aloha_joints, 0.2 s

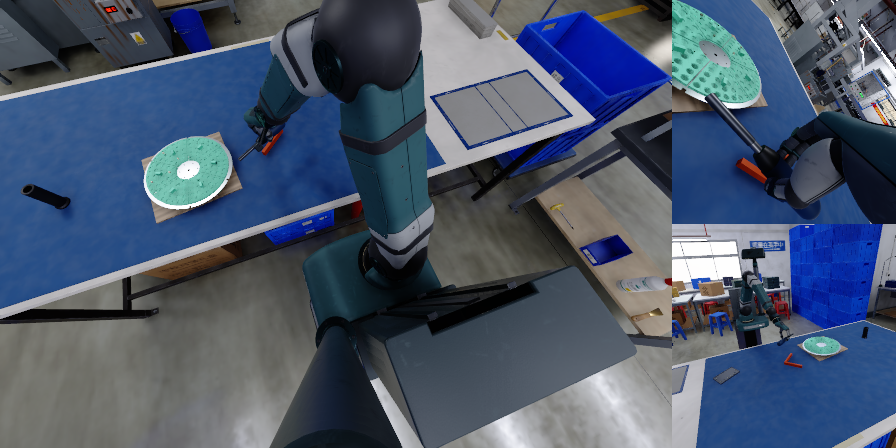R joints -21 20 119 -2 -15, 569 199 133, 17 -10 -98, 84 54 9, 24, tips 15 29 123, 21 68 125, 5 69 125. Torso joints 541. Base. Camera -7 155 707, 34 -12 -93, -33 -95 0
[-0.362, 0.345, 2.078, -0.041, -0.261, 0.25, 0.015, 0.029, 0.123, 0.021, 0.068, 0.125, 0.005, 0.069, 0.125, 0.541, 0.000, 0.000, 0.000]

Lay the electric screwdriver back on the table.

[-0.297, 0.304, 2.144, -0.004, -0.187, 0.09, 0.018, 0.053, 0.115, 0.020, 0.050, 0.120, 0.005, 0.062, 0.122, 0.541, 0.000, 0.000, 0.000]
